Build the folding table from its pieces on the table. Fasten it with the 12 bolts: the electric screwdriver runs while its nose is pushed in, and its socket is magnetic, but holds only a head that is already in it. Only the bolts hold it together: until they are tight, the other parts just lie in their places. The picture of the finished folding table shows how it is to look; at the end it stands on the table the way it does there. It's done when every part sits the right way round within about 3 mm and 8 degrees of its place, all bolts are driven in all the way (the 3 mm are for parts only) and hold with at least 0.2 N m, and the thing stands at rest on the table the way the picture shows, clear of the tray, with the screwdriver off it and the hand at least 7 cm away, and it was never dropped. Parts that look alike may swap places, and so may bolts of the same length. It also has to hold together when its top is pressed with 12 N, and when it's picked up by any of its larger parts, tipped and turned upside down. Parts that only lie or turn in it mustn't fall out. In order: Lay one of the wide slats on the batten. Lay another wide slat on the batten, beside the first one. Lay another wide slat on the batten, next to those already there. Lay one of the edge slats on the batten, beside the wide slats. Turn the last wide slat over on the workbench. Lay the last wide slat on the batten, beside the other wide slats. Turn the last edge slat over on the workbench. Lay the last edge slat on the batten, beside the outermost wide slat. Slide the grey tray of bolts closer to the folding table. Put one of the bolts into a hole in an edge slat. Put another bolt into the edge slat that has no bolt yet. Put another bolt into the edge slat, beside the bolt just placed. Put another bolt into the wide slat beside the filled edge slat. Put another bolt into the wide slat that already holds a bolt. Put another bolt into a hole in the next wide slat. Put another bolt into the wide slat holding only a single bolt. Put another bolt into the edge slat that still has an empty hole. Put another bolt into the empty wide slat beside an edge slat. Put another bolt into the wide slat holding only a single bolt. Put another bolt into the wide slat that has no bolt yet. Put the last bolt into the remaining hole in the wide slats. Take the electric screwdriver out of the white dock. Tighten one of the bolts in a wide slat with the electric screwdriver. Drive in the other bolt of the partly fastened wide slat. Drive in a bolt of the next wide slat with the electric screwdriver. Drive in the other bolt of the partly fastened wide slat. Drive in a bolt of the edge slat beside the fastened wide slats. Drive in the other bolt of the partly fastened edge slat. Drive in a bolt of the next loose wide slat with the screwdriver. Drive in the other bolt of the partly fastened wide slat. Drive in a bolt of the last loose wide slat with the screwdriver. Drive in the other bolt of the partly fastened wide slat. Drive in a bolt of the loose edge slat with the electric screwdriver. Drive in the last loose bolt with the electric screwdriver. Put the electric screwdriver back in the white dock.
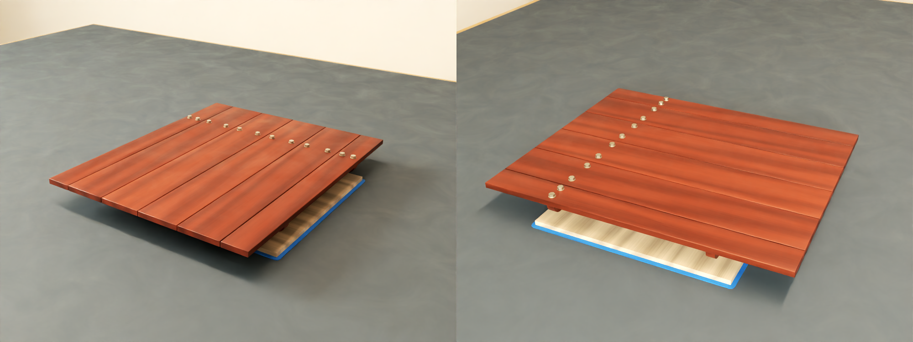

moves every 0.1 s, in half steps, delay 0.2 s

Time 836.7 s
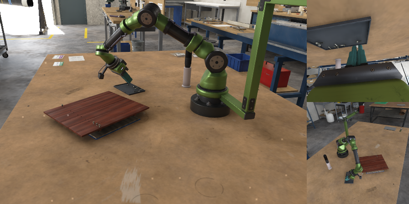C523 R466610567549577541435500576006e493522510

R476482398481498518500
R479484398481496518500
R480488400482496520500
R482492399482498520500
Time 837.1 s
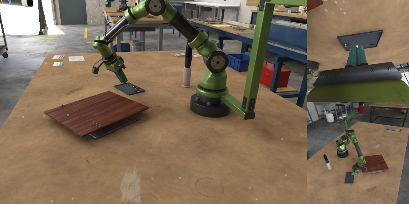C523 R462605546537587532434500575006e501512503

R483494397481498518500e531472490
R481494394481496518500
R479496393480496519500
R477498390481496521500
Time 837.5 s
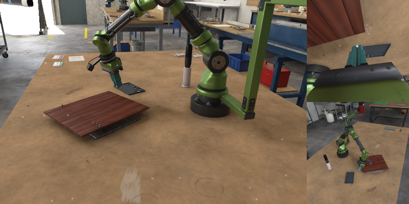C523 R457603524523595521432500573006e508505499

R475500394482498520500
R475500397481498518500
R476502398481496518500
R479504398481496518500
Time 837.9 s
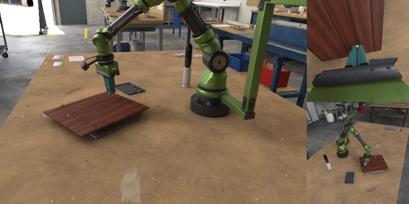C523 R452602500508599508430500571006e512501495

R480504397483496517500
R482506399483498517500
R483506397483498517500
R484502399483496514500e495504488
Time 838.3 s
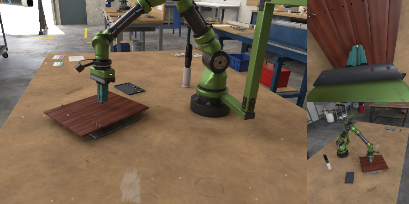C523 R448603478495600495428500569006e514501491

R487504418486496511500
R491514448489498509500
R496516473
hold
